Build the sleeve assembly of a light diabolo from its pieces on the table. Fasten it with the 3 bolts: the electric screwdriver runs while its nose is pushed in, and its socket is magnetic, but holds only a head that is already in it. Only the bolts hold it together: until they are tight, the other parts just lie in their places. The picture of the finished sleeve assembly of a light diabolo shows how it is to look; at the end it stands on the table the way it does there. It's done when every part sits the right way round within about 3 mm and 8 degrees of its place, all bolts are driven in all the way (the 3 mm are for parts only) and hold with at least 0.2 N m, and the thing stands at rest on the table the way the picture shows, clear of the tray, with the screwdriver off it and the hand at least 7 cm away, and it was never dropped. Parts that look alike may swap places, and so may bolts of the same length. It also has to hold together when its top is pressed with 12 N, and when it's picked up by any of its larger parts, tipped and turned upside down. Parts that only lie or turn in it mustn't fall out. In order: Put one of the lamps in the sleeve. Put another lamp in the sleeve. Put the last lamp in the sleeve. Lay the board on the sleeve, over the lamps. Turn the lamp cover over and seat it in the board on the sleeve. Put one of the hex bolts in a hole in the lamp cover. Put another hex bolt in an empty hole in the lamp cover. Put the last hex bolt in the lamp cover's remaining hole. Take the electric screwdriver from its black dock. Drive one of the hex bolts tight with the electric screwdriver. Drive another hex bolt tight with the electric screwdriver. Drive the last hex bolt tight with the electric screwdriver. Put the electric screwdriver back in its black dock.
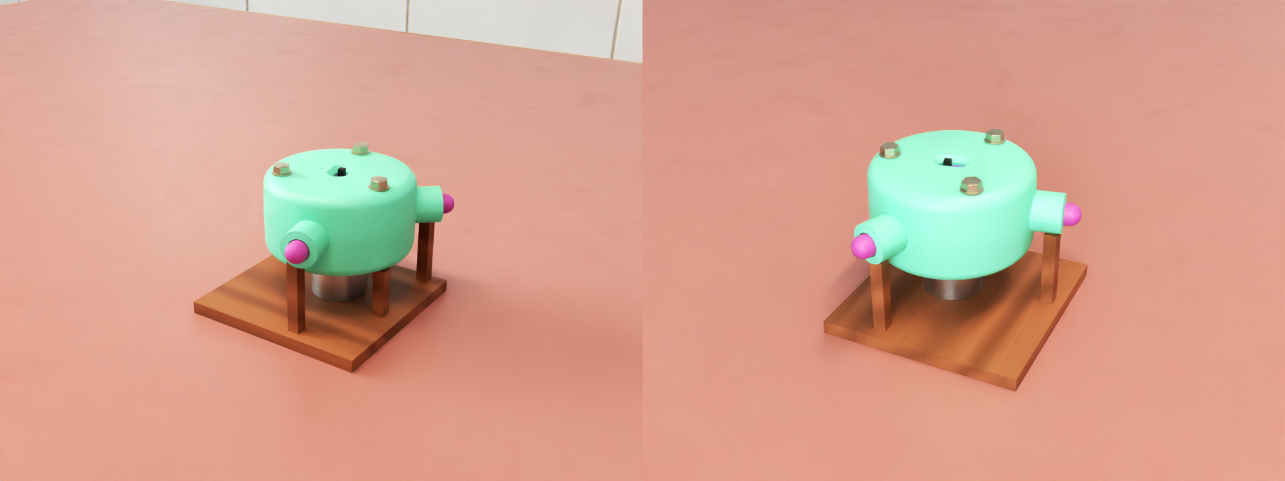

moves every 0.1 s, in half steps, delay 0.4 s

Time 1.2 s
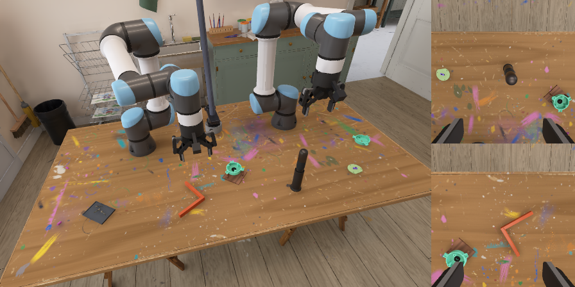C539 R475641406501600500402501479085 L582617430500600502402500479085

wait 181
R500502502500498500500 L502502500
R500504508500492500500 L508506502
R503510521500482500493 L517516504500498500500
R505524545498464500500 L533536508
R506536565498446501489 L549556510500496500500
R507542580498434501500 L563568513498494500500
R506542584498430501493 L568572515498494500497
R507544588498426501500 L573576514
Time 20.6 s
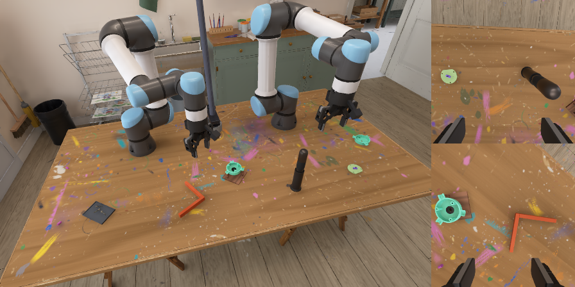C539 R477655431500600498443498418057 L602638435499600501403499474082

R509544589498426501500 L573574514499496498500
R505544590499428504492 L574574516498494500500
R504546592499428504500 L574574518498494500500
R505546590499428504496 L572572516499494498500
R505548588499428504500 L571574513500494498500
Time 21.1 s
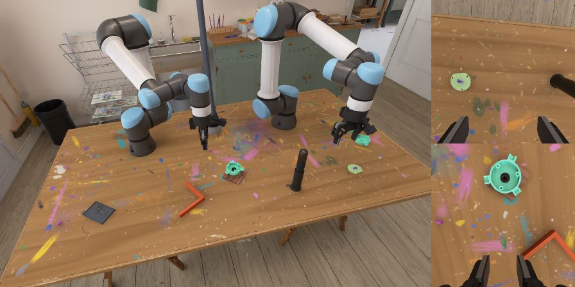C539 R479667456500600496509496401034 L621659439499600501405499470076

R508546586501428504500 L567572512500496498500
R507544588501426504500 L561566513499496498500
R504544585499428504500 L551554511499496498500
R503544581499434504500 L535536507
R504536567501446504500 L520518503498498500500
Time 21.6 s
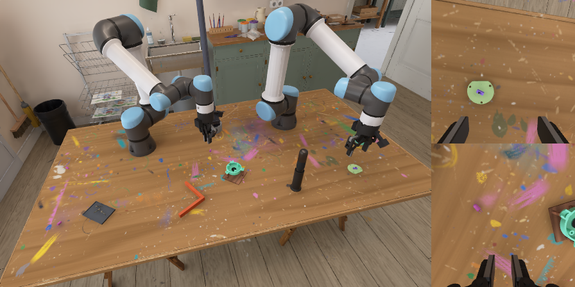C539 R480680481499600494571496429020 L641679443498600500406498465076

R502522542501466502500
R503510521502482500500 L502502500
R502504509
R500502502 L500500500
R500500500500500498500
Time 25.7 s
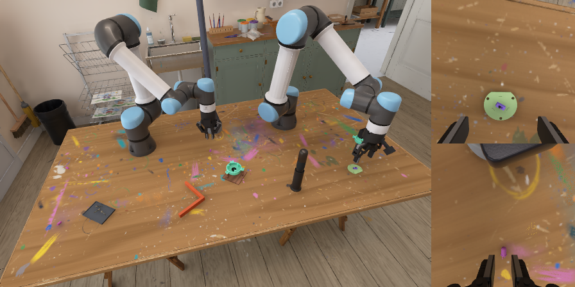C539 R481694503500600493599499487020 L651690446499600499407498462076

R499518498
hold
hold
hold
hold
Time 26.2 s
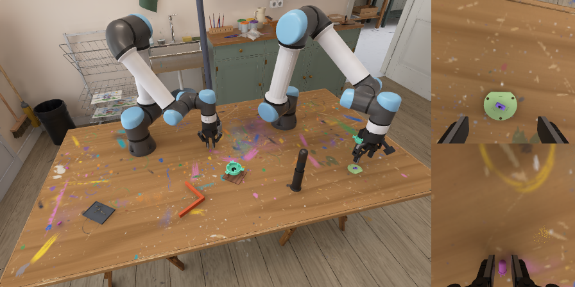C539 R481706500499600493599500486020 L651690446499600499407498462076

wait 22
R500502500
R500504502500500498500
R500506502
R500506502499500498500
R501508502
R500510502
R500508500
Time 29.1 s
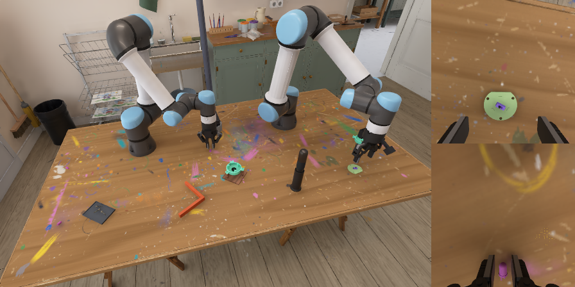C539 R481707500500600493599499486020 L651690446499600499407498462076

R500506500
R500500500
hold
hold
hold
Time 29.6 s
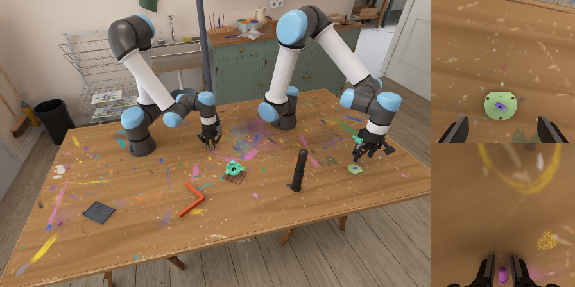C539 R481709501501600492599498486020 L651690446499600499407498462076

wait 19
R500500500500500500488
hold
hold
hold
hold
R500500500500500500497
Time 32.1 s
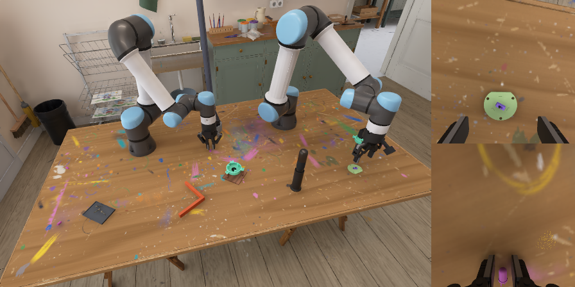C539 R481709501500600492599499486017 L651690446499600499407498462076

R500500500500500500506
hold
hold
hold
hold
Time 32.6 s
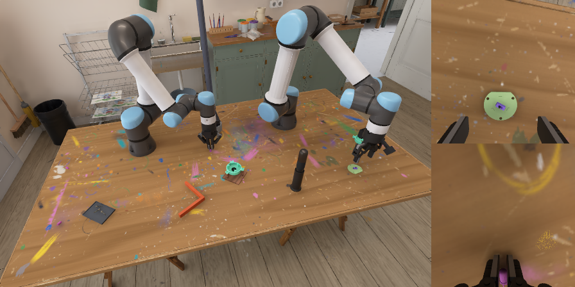C539 R481709501501600492599498486008 L651690446499600499407498462076

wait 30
R500496500
R500490500
R503474495501500496500
R507454487502498490500
R514436475505494481500
R522426462508490469500
R530434446510488461500
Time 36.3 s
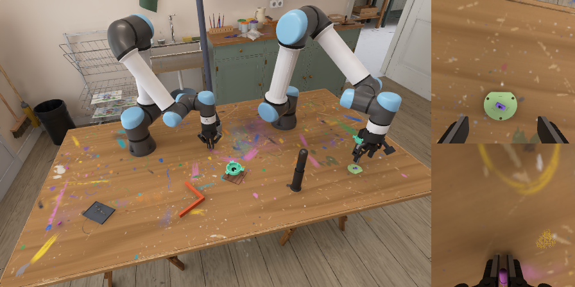C539 R481708501501600492599498486008 L651690446499600499407498462076

R538450431509488455500
R543472418507488454500
R547488411508488452500 L500500500
R550502407506490452500
R549512409504490451500
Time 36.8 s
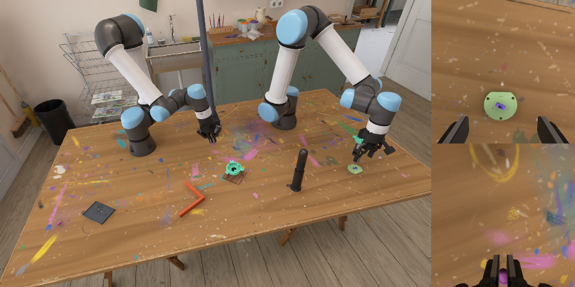C539 R486691492524597499597476492008 L651690446499600499407498462076

R541520428504492460500
R526526453502496474500
R513526474502498484500
R504518491 L500500500
R500510498
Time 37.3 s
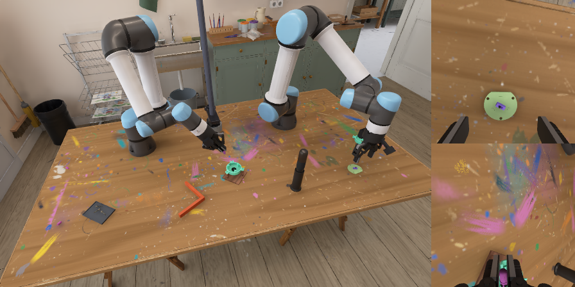C539 R499688469561579509579439499008 L651690446499600499407499462076

hold
hold
hold
hold
hold
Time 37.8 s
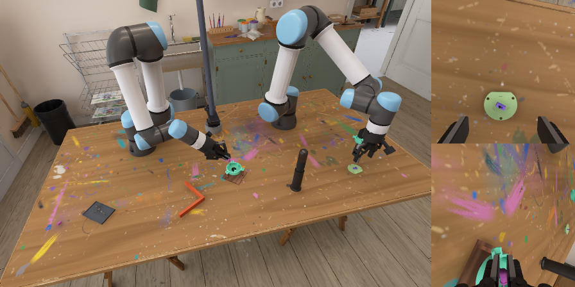C539 R502693462571570512570429500008 L651690446499600499407499462076

hold
hold
R500500500
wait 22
R501502502498500500500
R503504505
R506506510498500500500
R509508515498500500500
R510512517497498497500
R510514519497498497500
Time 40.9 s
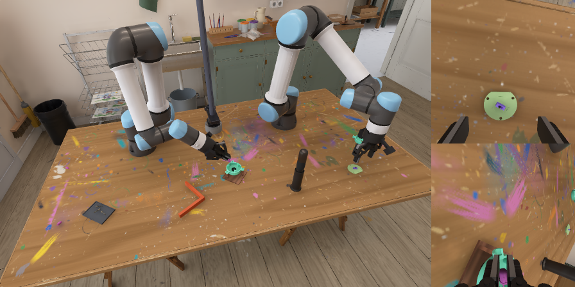C539 R502693462571570511570429500008 L651690446499600499407498462076

R508512516
R504510509498500500500
R503510505
R502510500
R500506498
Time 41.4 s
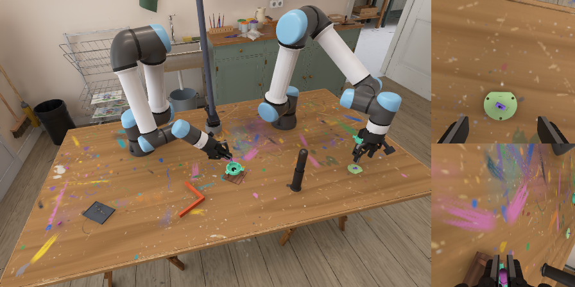C539 R505696467571569510570428502008 L651690446499600499407498462076

R499504496
hold
R500502498
R500504498
hold
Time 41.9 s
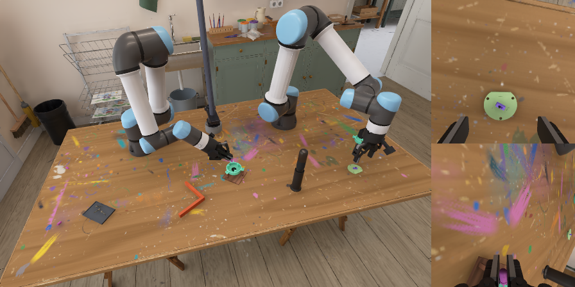C539 R505698467571569510570428503008 L651690446499600499407498462076

hold
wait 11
R500502500500500500514
hold
R500502500500500500504
hold
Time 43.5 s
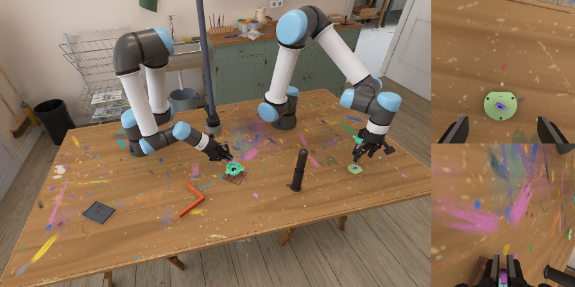C539 R505699467571569510569428503008 L651690446499600499407498462076

hold
hold
R500500500500500500503
hold
R498498500
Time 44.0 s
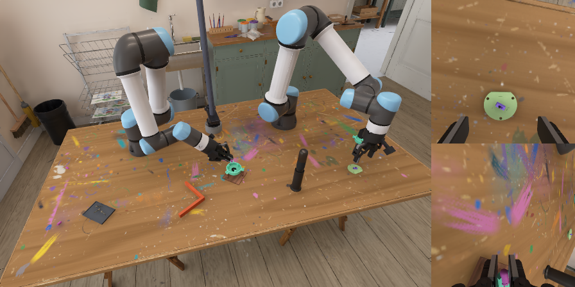C539 R505699467572569510569428503013 L651690446499600499407498462076

R494494501
R487486501
R479478501
R477476502
R483482502
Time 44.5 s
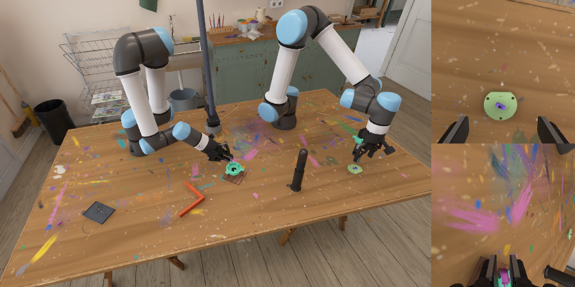C539 R505699467572569510569428503016 L651690446499600499407498462076

R489490501
hold
L500500500
hold
hold
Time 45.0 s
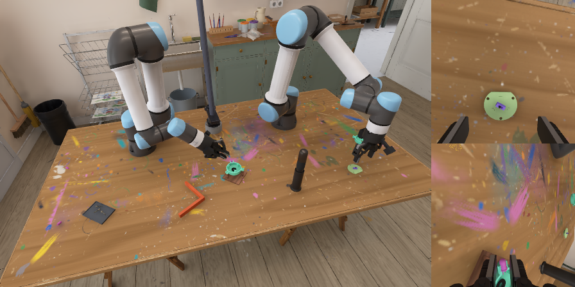C539 R500694467572569510569428503016 L651690446499600499407498462076

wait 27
R496498499504502501500
R491498496508508502500
R478494490517520506500
R463490485529532509500
R449486479538542512500
R442484477546550515500
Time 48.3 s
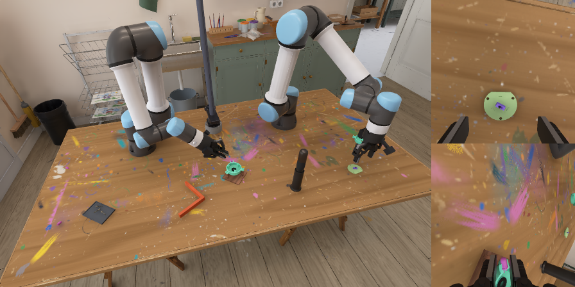C539 R499693467571569510570428501016 L651690446499600499407498462076

R437482478548552516500
R436482476546554515500
R436482476545554517500
R438484476545556517500
R436482476543558517500
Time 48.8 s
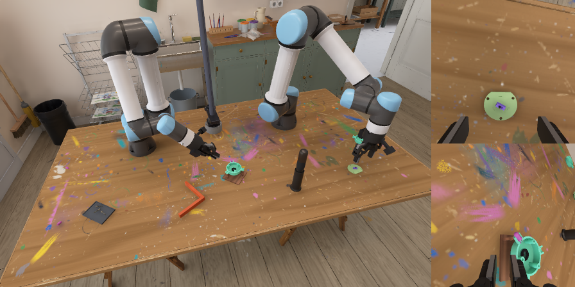C539 R487690462568573508568443453016 L651690446499600499407498462076

R436482476543558517500
R436482476541558516500
R438482474541558516500
R438486474539560516500
R438490474540560514500
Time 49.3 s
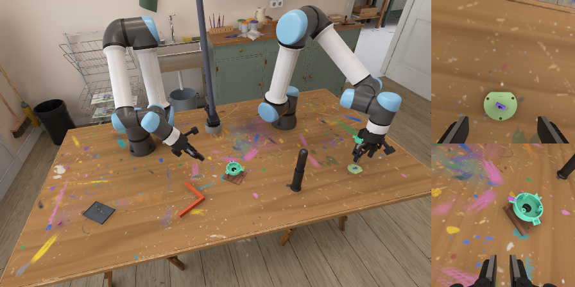C539 R470685455562578507535480409016 L651690446499600499407498462076

R436496474540562514500
R437498472537562515500
R433500471535562515500
R433500473536564513500
R434500473534564513500
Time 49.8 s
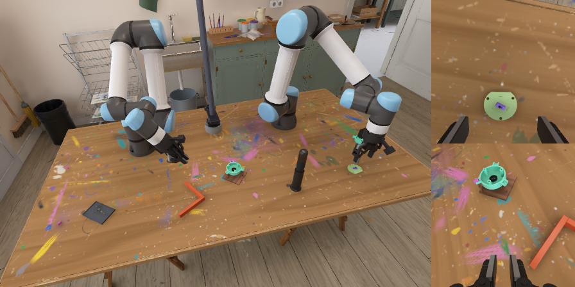C539 R454682448555583505481518403016 L651690446499600499407498462076

R434500475534564514500
R433502477532566514500
R435502478530566514500
R434502475530566512500
R434502473528566511500
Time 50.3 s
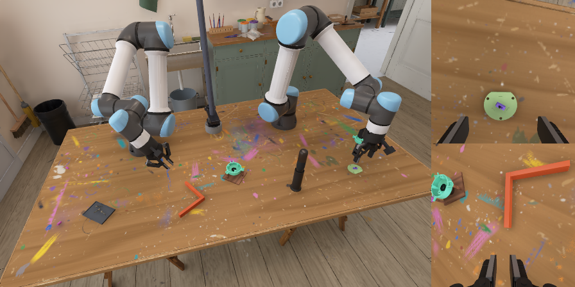C539 R436682440548588503430540441016 L651690446499600499407498462076

R434502473526564511500
R434502473526568513500
R436500474526568513500
R434500473524568510500
R434500473522568510500
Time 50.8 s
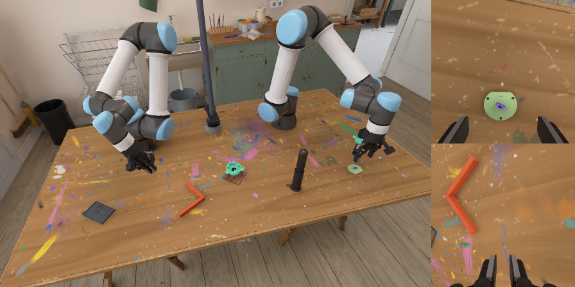C539 R418682434540592501409540505016 L651690446499600499407498462076

R436500474522568512500
R438500474520568511500
R438500474518568511503
R438500474516570510500
R436502474517572508500
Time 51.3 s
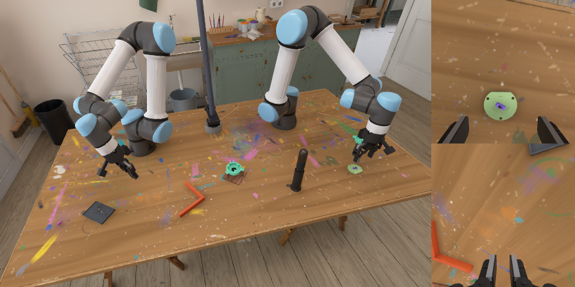C539 R400682427532595500430524567016 L651690446499600499407498462076

R434502473515572508500
R436502476514568510500
R434502475512570509500
R434504475510572509500
R434508475511572507500
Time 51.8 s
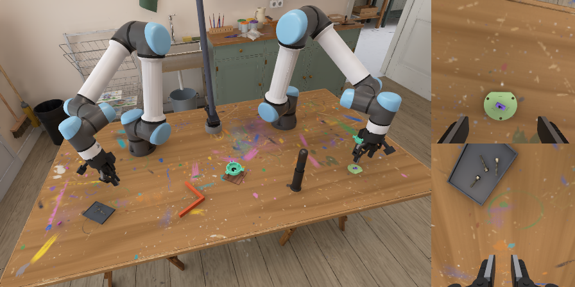C539 R383683420524597498486505599019 L651690446499600499407498462076

R434510473508570508500
R438514474508570508500
R438514474506572508500
R436514476504572507500
R436514474504572507500
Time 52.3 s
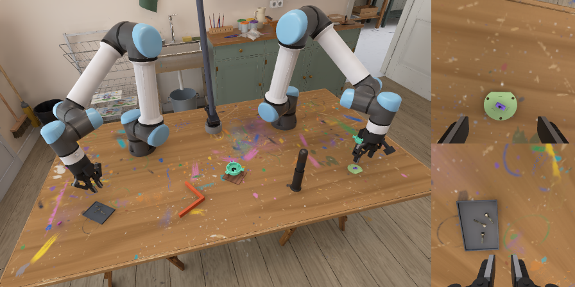C539 R365684413516599497550495586019 L651690446499600499407498462076

R434514473502574507500
R436514474501574506500
R438512476501572506500
R438510476499572506500
R442510477497568505500
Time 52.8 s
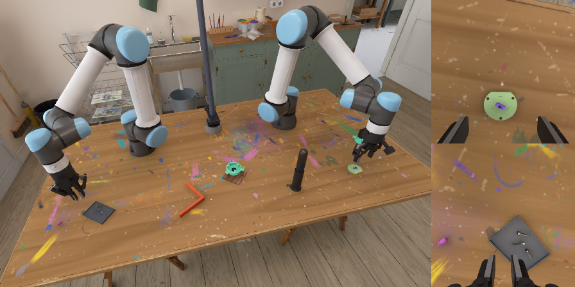C539 R348688406507600495593495535019 L651690446499600499407498462076

R449510479497560503500
R463508485497546503500
R480504491499526504500
R491502496500512502500
hold
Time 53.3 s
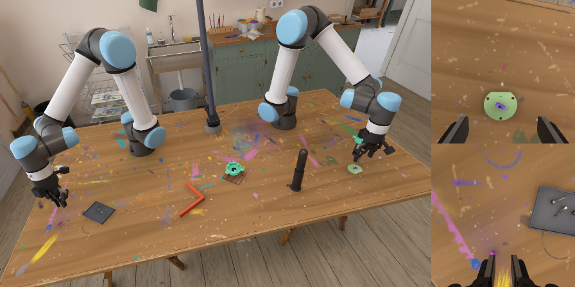C539 R332691400500600493595498470019 L651690446499600499407498462076

R500500500
hold
hold
hold
hold
hold
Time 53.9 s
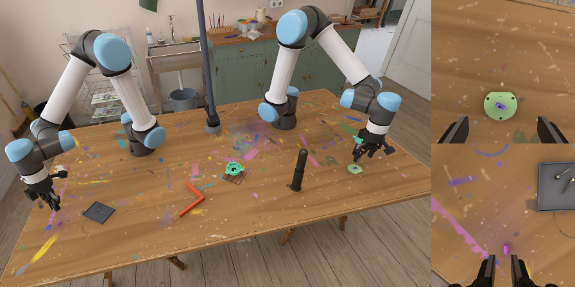C539 R327692398497600493588499453019 L651690446499600499407498462076

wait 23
R500504500
R500512498
R501526494500502500500
R500548490
R500562490500502500500
R504556493
R503540497498502500500
R502520499
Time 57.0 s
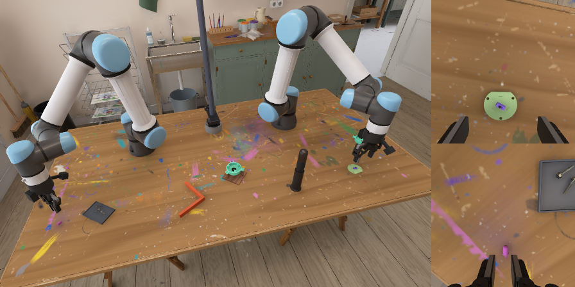C539 R328694397497600492588499453019 L651690446499600499407498462076

R500508498
hold
hold
hold
hold
